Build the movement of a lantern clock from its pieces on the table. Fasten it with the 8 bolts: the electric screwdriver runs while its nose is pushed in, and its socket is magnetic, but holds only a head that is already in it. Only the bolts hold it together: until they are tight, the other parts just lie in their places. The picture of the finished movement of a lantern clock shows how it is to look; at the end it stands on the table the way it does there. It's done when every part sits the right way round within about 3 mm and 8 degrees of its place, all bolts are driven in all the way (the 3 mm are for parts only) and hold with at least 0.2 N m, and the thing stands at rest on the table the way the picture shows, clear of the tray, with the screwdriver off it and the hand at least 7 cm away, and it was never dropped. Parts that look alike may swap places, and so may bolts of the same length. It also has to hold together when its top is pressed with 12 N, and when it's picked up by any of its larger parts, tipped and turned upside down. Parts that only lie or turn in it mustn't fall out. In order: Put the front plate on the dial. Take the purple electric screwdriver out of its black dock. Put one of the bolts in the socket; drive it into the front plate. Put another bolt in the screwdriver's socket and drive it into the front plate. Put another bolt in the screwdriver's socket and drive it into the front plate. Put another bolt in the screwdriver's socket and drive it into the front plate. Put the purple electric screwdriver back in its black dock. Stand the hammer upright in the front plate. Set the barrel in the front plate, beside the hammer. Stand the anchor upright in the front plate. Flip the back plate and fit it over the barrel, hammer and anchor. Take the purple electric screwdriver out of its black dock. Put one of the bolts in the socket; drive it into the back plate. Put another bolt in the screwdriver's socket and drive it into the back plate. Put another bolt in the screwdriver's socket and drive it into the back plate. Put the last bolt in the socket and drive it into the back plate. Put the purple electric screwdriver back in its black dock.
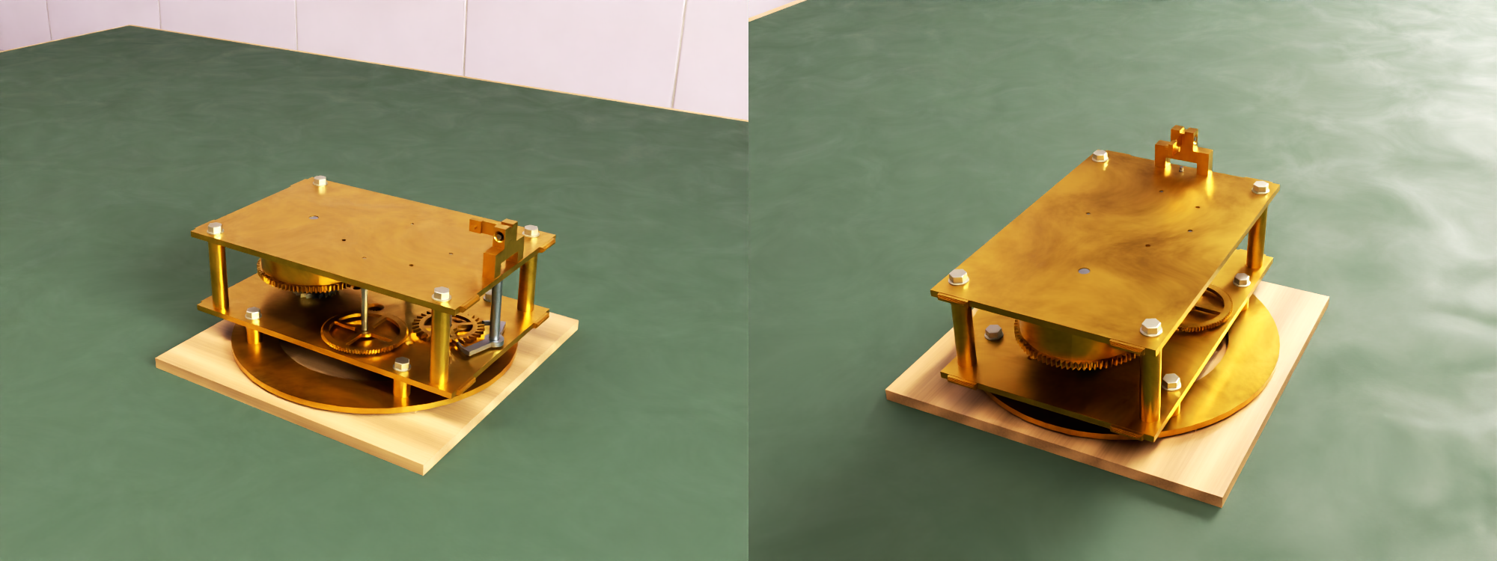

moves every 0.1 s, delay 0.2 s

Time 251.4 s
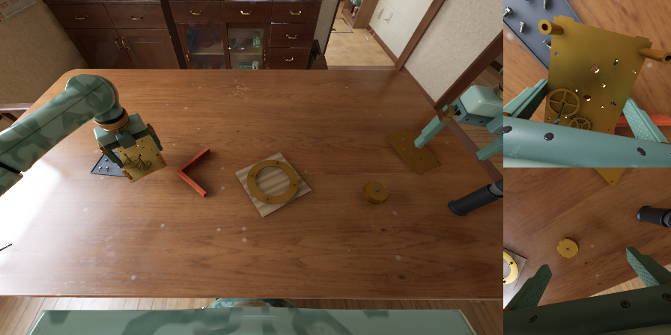C555 R605578317500600500596500472110e635539254 L419617345500600500587500549107e385565279 E500555

L550499504500532499500
L553499505501533500500
L554497504501534500500
L553495503501534500500e537507518
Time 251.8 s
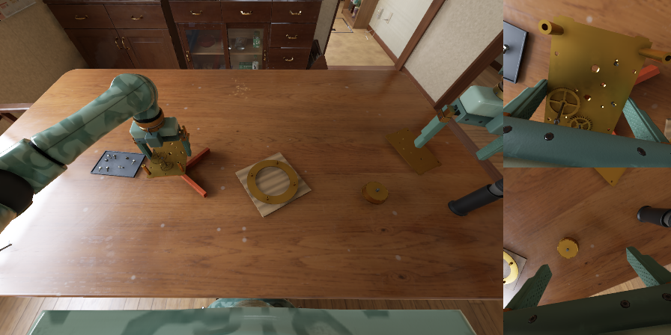C555 R605578317500600500596500472110e635539254 L440617347501600500600499503107e396568287 E500555

L552496503500534500500
L552497503500534500500
L552497503500534499500
L550497503501532499500
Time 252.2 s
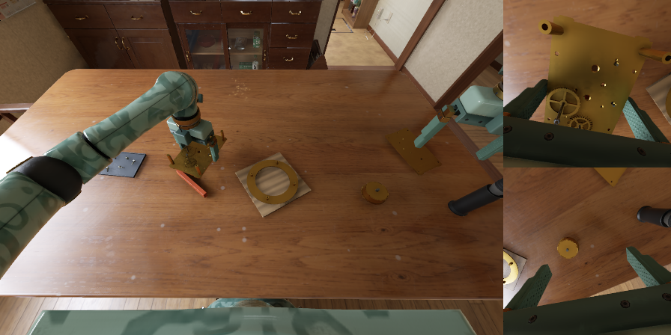C555 R605578317500600500596500472110e635539254 L463617348500600500589500454107e412571295 E500555

L546498503501529500500
L538498502501524500500
L526498501501516500500
L514497500501509500500
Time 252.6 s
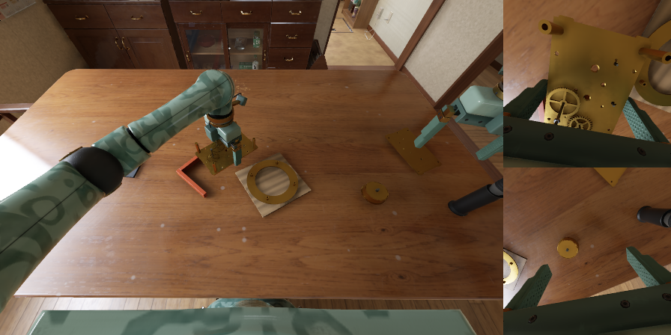C555 R605579317500600500596500472110e635539254 L483617350500600500558499419107e429571300 E500555

L505497500
L501498500500501499500
hold
hold
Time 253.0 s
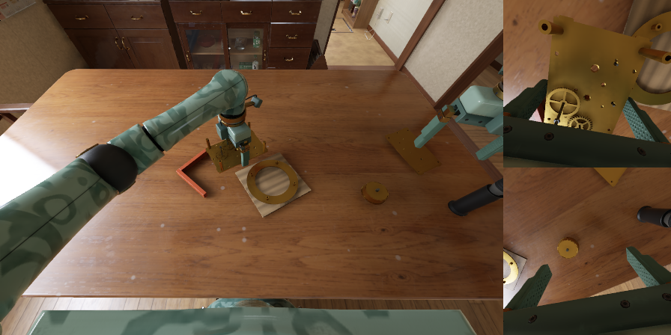C555 R605578317500600500596500472110e635539254 L488617350500600500548500412107e436570301 E500555

hold
L499497499500500501500
hold
hold
hold
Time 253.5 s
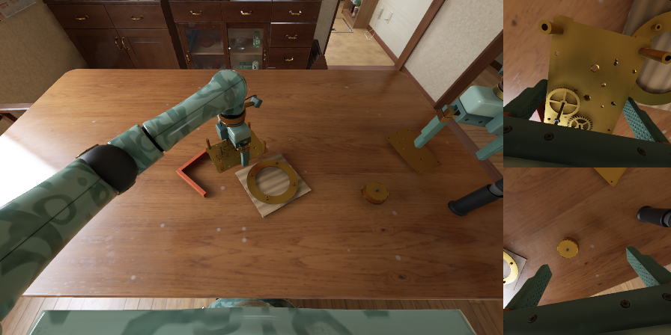C555 R605579317500600500596500472110e635539254 L488617350500600500548500412107e436570301 E500555

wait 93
L501498499
L504498497
L508499493
L515499489
L521500485
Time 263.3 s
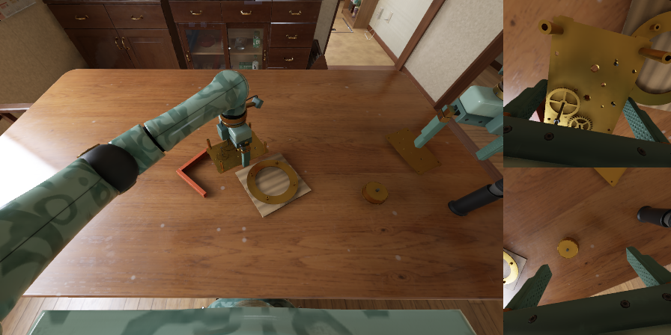C555 R605579317500600500596500472110e635539254 L490617349500600500548500412107e437571300 E500555

L526501482
L528501481
L528500481
L528500480
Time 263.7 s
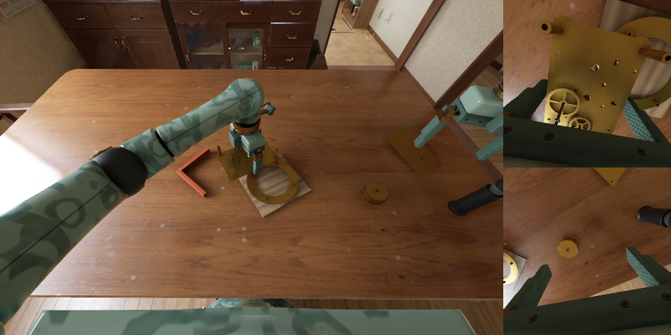C555 R605579317500600500596500472110e635539254 L499619343500600500548500412107e440572300 E500555

L526500480e518506496
L524501481
L522504484
L519506487500500500500
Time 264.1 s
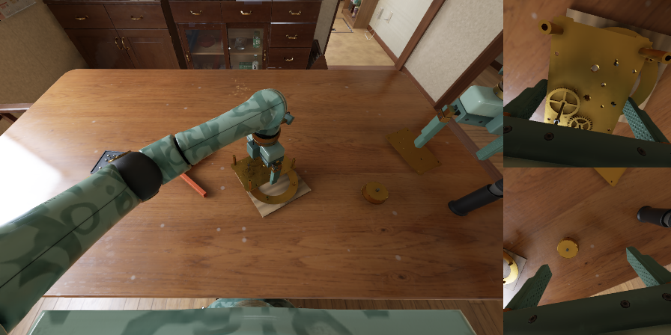C555 R605578317500600500596500472110e635539254 L510620335500600500548500412107e447573299 E500555

R500499499 L511509492
L505509495
L501507498
L500503499
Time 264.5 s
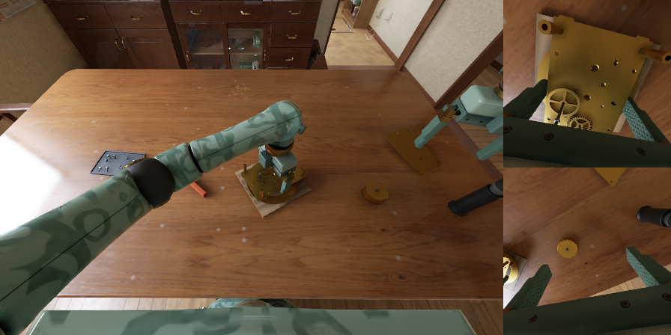C555 R605578317500600500596500472110e635539254 L517624330500600500548500412107e453575297 E500555

L500500500
hold
L500498499
R500499499500499500500
